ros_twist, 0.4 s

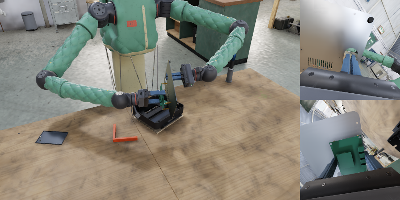R 794 -121 244, 26 96 0, -49 13 -86, 79. L 755 -67 323, -26 -97 0, -83 22 51, 5. Camera 1693 -548 913, -76 31 -57, 39 92 -2

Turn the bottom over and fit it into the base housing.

right_twist: {linear: {x: 0.000, y: 0.000, z: 0.000}, angular: {x: 0.00, y: 0.00, z: 0.00}}
right_gripper: {position: 0.069}
left_twist: {linear: {x: -0.007, y: -0.032, z: -0.001}, angular: {x: 0.00, y: 0.00, z: 0.00}}
left_gripper: {position: 0.007}
